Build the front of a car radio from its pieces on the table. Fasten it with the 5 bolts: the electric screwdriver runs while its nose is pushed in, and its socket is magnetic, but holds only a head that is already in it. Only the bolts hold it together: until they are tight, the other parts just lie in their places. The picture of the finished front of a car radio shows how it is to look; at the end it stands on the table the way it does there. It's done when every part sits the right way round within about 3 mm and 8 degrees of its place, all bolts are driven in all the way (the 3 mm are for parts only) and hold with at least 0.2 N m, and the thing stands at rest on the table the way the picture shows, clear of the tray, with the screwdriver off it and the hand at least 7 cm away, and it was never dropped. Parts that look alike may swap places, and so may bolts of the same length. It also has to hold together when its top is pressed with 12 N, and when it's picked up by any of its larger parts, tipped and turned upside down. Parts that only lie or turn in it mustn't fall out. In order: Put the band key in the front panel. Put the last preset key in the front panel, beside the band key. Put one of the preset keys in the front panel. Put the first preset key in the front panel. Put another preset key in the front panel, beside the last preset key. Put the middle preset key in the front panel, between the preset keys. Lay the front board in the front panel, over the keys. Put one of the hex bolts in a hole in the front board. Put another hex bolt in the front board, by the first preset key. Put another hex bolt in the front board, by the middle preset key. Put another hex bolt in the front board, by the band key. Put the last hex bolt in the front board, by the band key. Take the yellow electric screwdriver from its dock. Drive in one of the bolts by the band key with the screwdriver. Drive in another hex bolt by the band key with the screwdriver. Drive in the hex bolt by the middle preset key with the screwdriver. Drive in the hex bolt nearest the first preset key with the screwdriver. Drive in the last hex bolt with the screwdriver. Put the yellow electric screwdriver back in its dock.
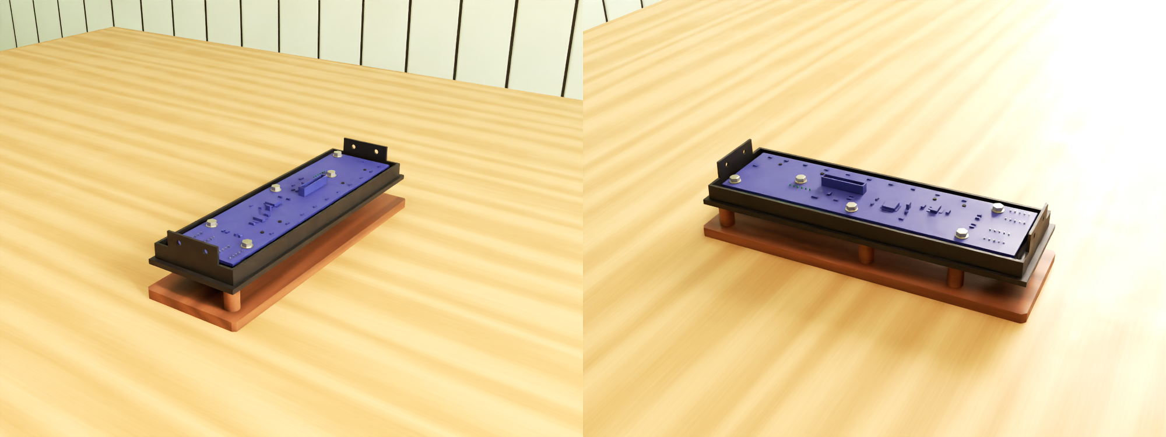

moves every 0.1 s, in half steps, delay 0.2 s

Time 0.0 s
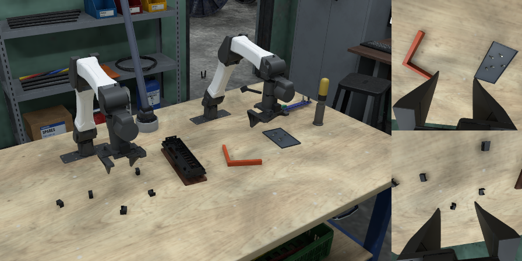C528 R438681530499600502584500554075 L562682611498600502584500554075

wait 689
R500500500500500500465
R500502496500494500500
R500506489500486500500
R506516479502470501500
R509528465502454501500
R512538457502442501500
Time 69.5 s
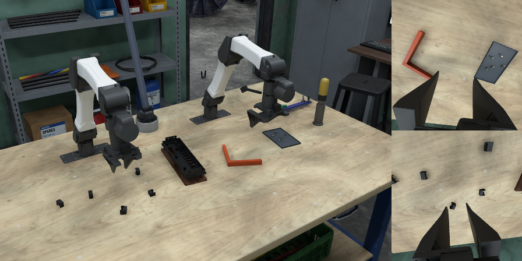C528 R438682529499600502580500560040 L562682611498600502584500554075

R513542454502436501500
R516544453502432501500
R521546450502432501500
R521546455502436501500
R522542459502444501500
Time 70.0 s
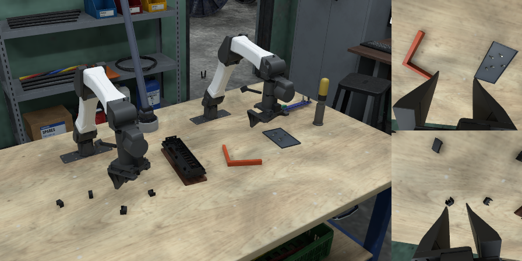C528 R441692517496600504534498594040 L562682611498600502584500554075

R518534468502456501500
R515526476503468499500
R510518485501478498500
R509510486498486499500
R507508492498492499500
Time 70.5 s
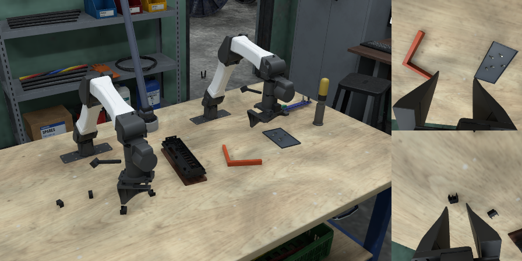C528 R444699511494600505502495600040 L562682611498600502584500554075

R504506495
hold
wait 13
R501508498502500501500
R501514498503500503500
R503520499505498504500
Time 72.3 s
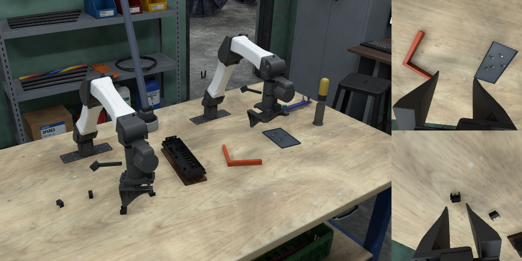C528 R445699510495600504497496600040 L562682611498600502584500554075

R498526495505500504500
R501530496505500504500
R501528496505500504500
R502522494503500503500
R501516496
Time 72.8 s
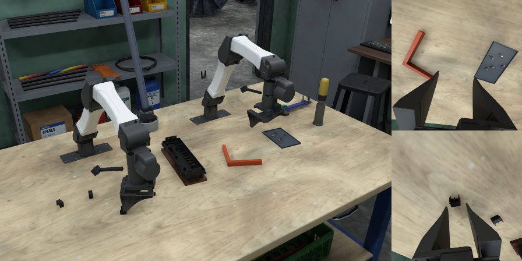C528 R445704509492599508497492600040 L562682611498600502584500554075

R500510496
hold
hold
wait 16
R499504497502500501478
hold
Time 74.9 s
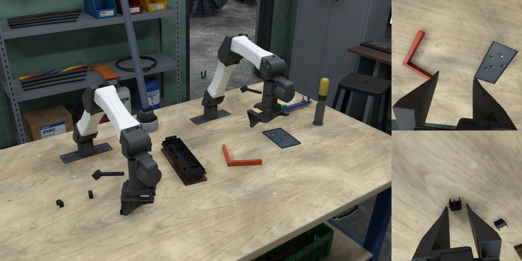C528 R445707509491599509497490600040 L562682611498600502584500554075

hold
hold
R498502499 L497500497499502497460
R498494499498500499497 L487502489498508495460
R502486505496502499500 L471504476493514489460
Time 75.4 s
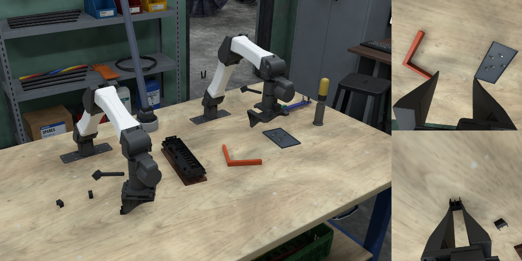C528 R445707509490599510497490599021 L562682611499600502584500554075

R506474517498510495500 L450508458490524481460
R517468534501520492500 L433508445484532475477
R535468560506532489500 L421506444481536471500
R548474582512544490500 L412502450479536471500
R552478599518552492500 L406500456476536474500
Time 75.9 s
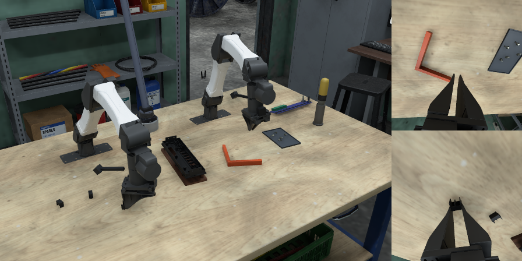C528 R449702515497599511509490599021 L549684600514599490593490535010

R553478603524556494500 L399500462472534477500
R550476604526554495500 L395498471474532479500
R549472604527554497500 L394496479473532481500
R546468609532554501500 L394494488470532484500
R543470608534554506500 L394492497468530488500
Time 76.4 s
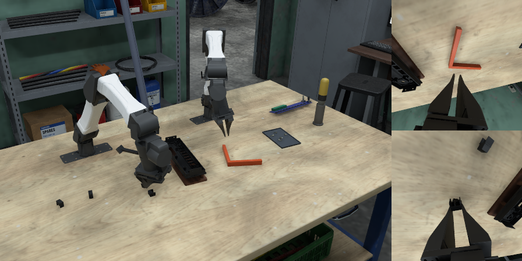C528 R461698536510596525547473584021 L526685591525590465597478512010

R538472608537554510500 L393490500467530490500
R534472607537554514500 L392488508469528492500
R534470603540552519500 L392488519467528496500
R534470603543552523500 L393488528468528499500
R532472596542548524500 L409488532471524502500
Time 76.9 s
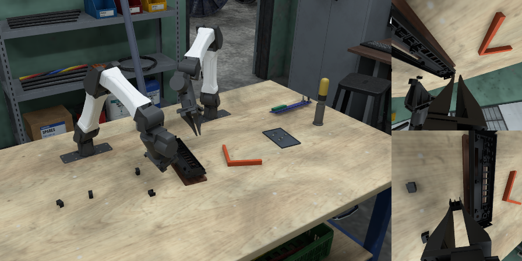C528 R471692562520587546580459543021 L499682591519575437595471494010

R527472587543546527500 L424488531475520503500
R521474574539542527500 L445492526482514504500
R514478559533534525500 L463496518488510504500
R509480544525524520500 L476496512491506501500
R508486529517516513500 L488496508
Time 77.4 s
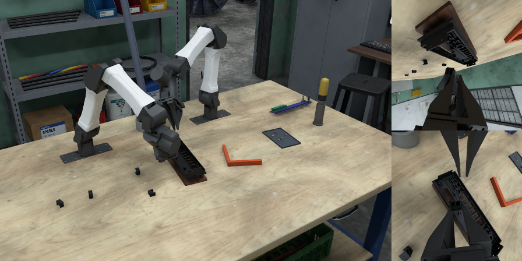C528 R477686583524572565596472495021 L480680598505561421594471483010

R506490519510510508500 L494496504497502501500
R504494512507506505500
hold
L497500501
hold
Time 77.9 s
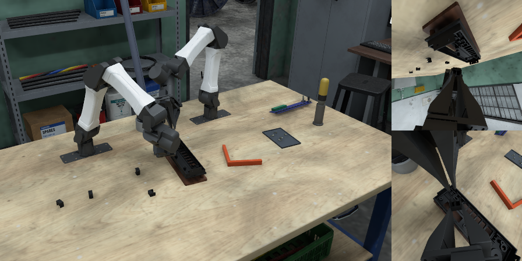C528 R478684589524566571597483483021 L477680599502558419594471482010

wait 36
L499500497
L498502495499500502500
L493504491499500504500
L491508484500500506500
L493510480500500506500
L491508478499500508500
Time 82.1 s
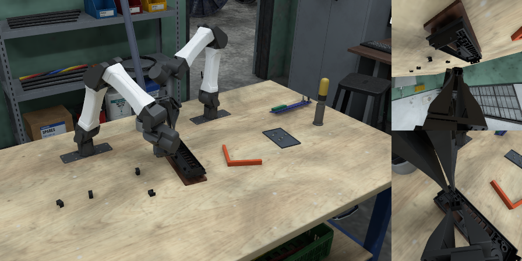C528 R478684589524566571597483482021 L477680598501558418594472482010

L491504479
L493502485498502506500
L495500490
hold
hold
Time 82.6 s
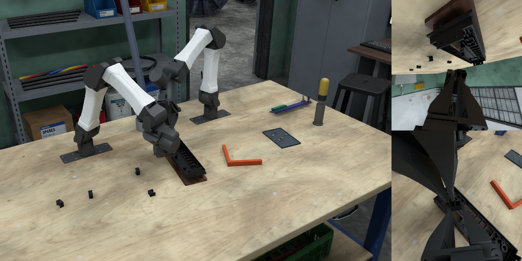C528 R478685589524566571597483483021 L475682594499558418595476481010

R501494503
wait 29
L498498495499500502490
hold
hold
hold
R501494503501500498515
hold
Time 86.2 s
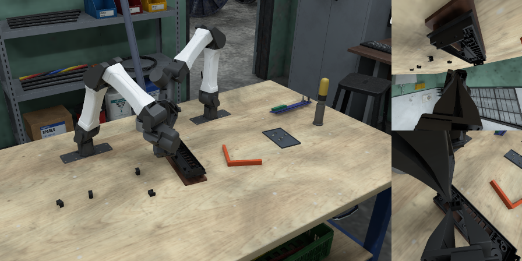C528 R478685589525566571597483482021 L475682594498558419595477481000

hold
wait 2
R498488495
R495480485501502498500 L498496495
R490470464501506498500 L497492501
R484466441500514496500 L498486506
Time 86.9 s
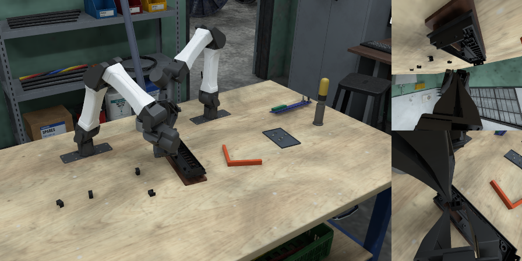C528 R478684588525566571597483482036 L475682594498558418595477481000

R475468420498522495500 L500478504504494501500
R466476408496528494500 L497472497509490504500
R461478404493532495500 L499476474517484506500
R455480408493532497496 L505490453525478507500
R451488426489524500500 L516506440531472508500
